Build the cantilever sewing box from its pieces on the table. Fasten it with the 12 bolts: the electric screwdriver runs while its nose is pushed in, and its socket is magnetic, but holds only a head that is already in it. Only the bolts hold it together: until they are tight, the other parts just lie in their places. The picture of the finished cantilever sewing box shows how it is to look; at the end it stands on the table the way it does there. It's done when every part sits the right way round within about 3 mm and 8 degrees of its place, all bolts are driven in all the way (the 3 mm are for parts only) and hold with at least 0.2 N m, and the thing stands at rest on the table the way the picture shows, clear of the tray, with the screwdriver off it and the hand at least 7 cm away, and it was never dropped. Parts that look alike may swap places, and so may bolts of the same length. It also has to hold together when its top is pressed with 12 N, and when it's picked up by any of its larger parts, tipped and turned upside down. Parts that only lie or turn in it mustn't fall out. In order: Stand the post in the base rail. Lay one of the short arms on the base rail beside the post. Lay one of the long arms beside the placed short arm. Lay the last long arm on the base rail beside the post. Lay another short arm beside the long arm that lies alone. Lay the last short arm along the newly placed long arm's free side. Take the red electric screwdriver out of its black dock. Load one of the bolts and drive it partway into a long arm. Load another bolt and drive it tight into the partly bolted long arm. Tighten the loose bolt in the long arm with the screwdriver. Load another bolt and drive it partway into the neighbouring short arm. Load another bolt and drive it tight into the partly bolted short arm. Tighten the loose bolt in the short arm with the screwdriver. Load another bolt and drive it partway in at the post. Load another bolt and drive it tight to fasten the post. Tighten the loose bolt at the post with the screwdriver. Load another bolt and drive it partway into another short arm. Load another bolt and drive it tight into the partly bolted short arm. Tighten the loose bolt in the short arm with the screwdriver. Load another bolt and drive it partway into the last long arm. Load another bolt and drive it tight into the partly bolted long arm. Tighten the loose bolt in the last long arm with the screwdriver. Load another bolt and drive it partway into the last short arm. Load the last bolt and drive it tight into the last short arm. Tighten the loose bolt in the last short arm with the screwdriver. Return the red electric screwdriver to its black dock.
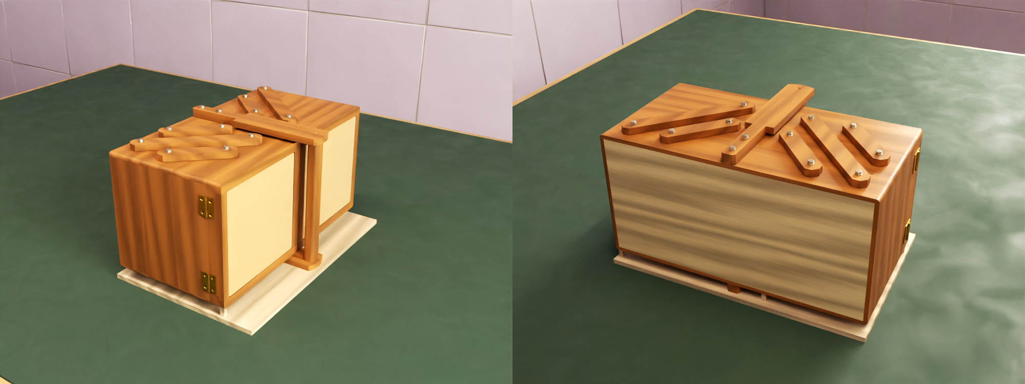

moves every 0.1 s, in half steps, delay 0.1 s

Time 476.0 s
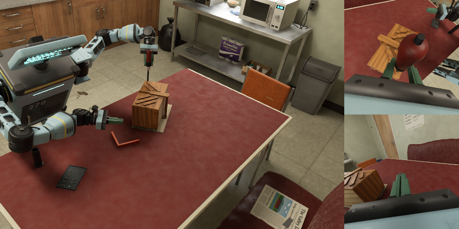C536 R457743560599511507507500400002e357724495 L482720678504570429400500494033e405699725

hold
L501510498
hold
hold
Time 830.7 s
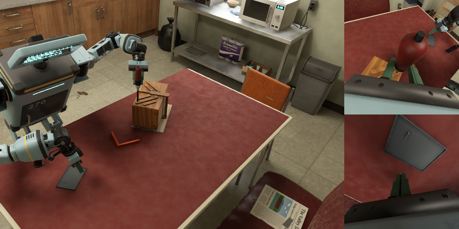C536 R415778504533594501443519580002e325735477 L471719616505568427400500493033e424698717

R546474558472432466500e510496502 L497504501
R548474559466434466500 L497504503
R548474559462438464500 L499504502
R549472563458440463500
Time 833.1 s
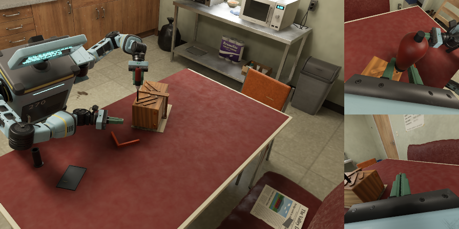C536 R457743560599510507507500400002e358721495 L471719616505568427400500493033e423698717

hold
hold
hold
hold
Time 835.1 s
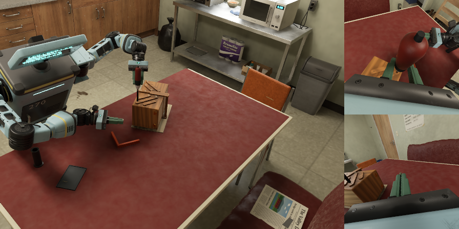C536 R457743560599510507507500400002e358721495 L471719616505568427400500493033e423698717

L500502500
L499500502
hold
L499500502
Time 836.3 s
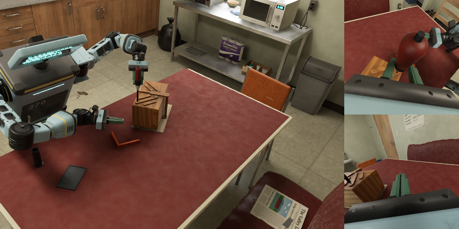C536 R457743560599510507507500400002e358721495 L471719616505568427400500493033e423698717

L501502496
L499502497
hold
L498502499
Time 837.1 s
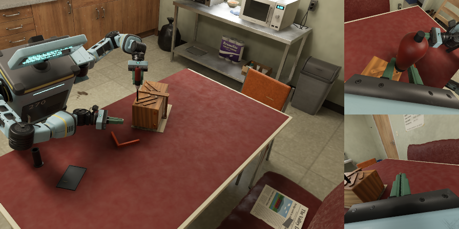C536 R457743560599510507507500400002e358721495 L470719616506568427400500493033e423698717

L502504501
L503506497
hold
L501508498
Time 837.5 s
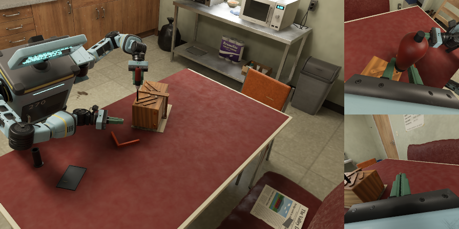C536 R457743560599510507507500400002e358721495 L470719616505568427400500493033e423698717

hold
L500508500
hold
R502500501
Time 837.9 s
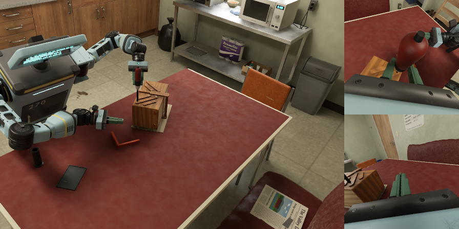C536 R457743560599510507507500400002e358721495 L470720616505568427400500493033e423698717

hold
hold
hold
R500500500
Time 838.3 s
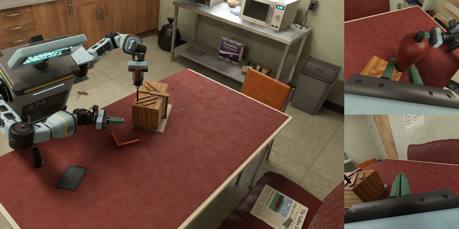C536 R457743560599510507507500400002e358721495 L470720616505568427400500493033e423698717

hold
hold
hold
hold
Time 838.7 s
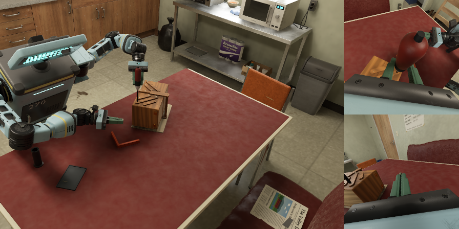C536 R457743560599510507507500400002e358721495 L470720616505568427400500493033e423698717

hold
hold
L501502498
L501500498
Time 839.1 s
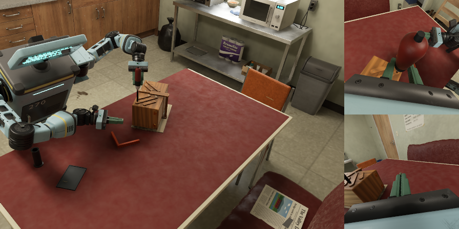C536 R457743560599510507507500400002e358721495 L470720616505568427400500493033e423698717

L501500498
hold
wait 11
L500506500
L500508500
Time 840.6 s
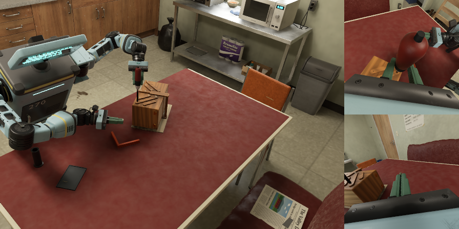C536 R457743560599510507507500400002e358721495 L470719616505568427400500493033e423698717

L501508498
L501508498
hold
L500508500
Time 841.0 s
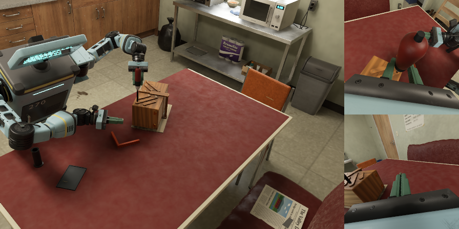C536 R457743560599510507507500400002e358721495 L470720616505568427400500493033e423698717

L502508501
hold
L501506498
hold
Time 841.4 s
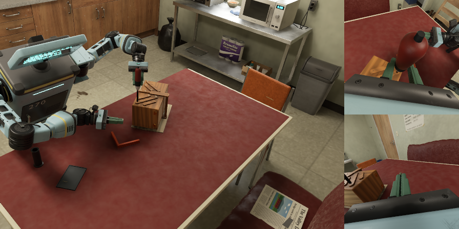C536 R457743560599510507507500400002e358721495 L470720616505568426400500493033e423698718

hold
hold
L500506500
L500508500
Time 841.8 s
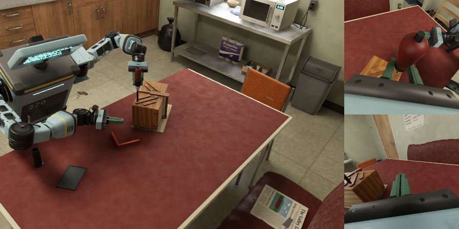C536 R457743560599510507507500400002e358721495 L470720616505568427400500493033e423698717

hold
hold
hold
hold
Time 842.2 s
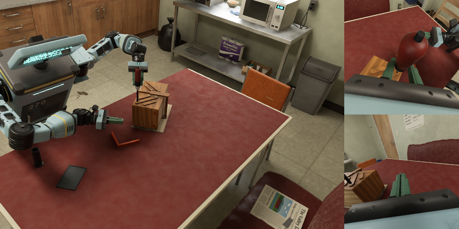C536 R457743560599510507507500400002e358721495 L470721616505568426400500493033e422698718

hold
hold
hold
hold
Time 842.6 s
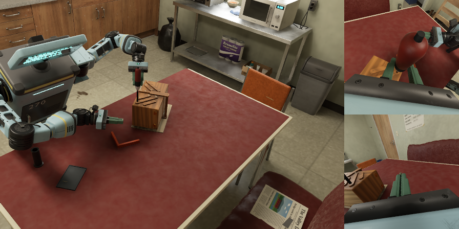C536 R457743560599510507507500400002e358721495 L470721616505568426400500493033e422698718

hold
hold
hold
L499508497
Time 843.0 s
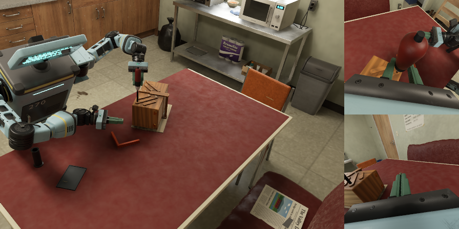C536 R457743560599510507507500400002e358721495 L470721616505568426400500493033e423698718

hold
hold
L500506500
hold
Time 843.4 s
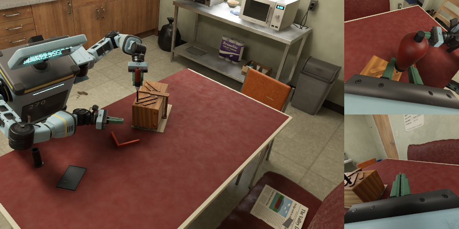C536 R457743560599510507507500400002e358721495 L470721616506568427400500493033e423698718

hold
hold
L498506499
hold
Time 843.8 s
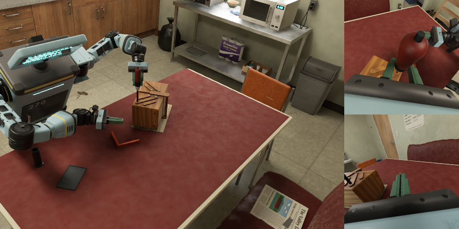C536 R457743560599510507507500400002e358721495 L470721616506568427400500493033e422698718

hold
hold
hold
hold
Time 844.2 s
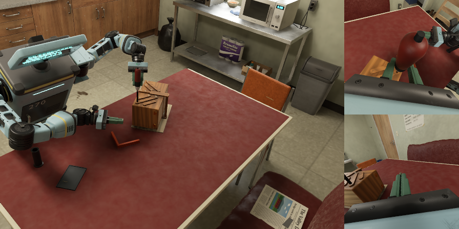C536 R457743560599510507507500400002e358721495 L470721616506568427400501493033e422698718

L500508500
hold
hold
L498506499
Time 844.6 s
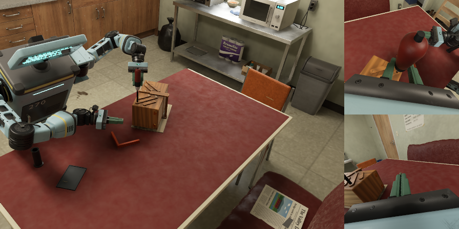C536 R457743560599510507507500400002e358721495 L470721616506567426400501493033e422698718

hold
hold
hold
hold
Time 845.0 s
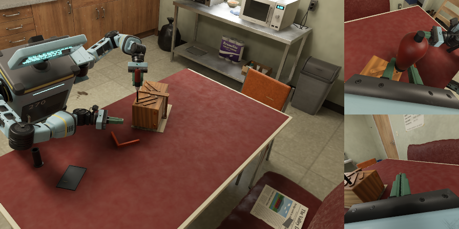C536 R457743560599510507507500400002e358721495 L470721616506567426400501493033e422698718

hold
hold
hold
hold
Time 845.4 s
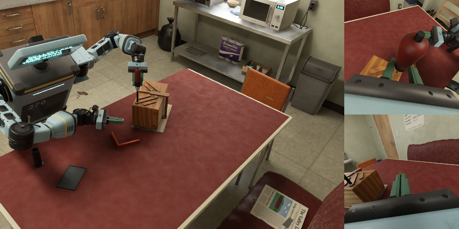C536 R457743560599510507507500400002e358721495 L470721616506567426400501493033e422698718

hold
hold
hold
hold
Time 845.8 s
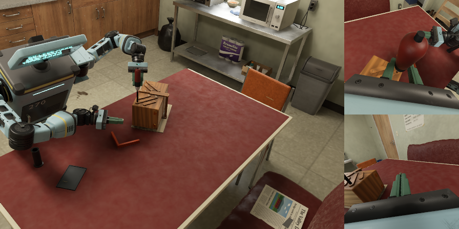C536 R457743560599510507507500400002e358721495 L470721616506567426400501493033e422698718

hold
hold
hold
L500498500
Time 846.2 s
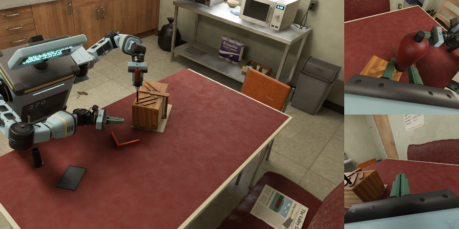C536 R457743560599510507507500400002e358721495 L470721616506567426400501493033e422698718

L500488500
L504476501
L509460504
L530456518
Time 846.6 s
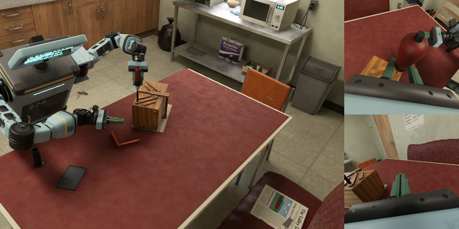C536 R457743560599510507507500400002e358721495 L471719616505568427400500493033e423698717

L556462532
L574476543
L578492549
L576504548
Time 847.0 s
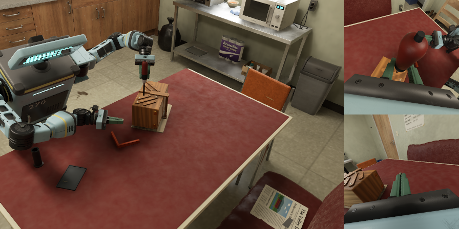C536 R457743560599510507507500400002e358721495 L481711623505568427400500493033e428700715

L567514543
L550520532
L532522518
L514520508
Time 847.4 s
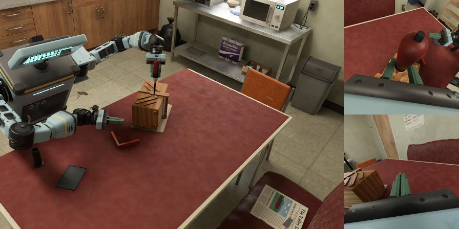C536 R457743560599510507507500400002e358721495 L496714632505568427400499493033e432702712

L503516503
L499510502
L498504499
L498504499
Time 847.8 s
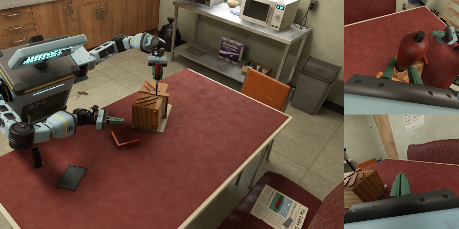C536 R457743560599510507507500400002e358721495 L498718633505568427400500493033e432702712

L498504499
L497504501
L499504502
L500508500
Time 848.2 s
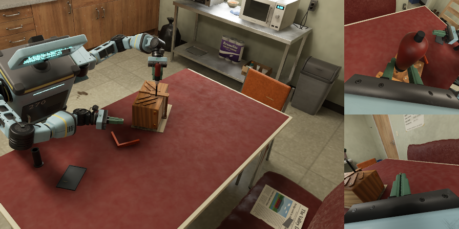C536 R457743560599510507507500400002e358721495 L497719633505568427400500493033e432702713

L498510499
hold
L499508497
L501508498
